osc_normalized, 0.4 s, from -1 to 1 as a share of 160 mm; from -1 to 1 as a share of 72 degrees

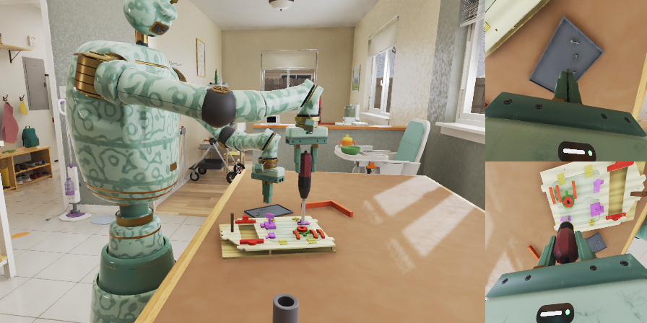R 582 -67 202, 1 -1 -100, -96 -27 -1, 34. L 462 92 47, 0 0 -100, -87 49 0, 2. Base. Camera 536 -992 410, -15 97 -20, 99 15 0

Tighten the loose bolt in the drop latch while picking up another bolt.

[0.000, 0.000, 0.000, 0.000, 0.000, 0.000, 0.56, 0.000, 0.000, 0.000, 0.000, 0.000, 0.000, 1.00, 0.000, 0.000, 0.000]
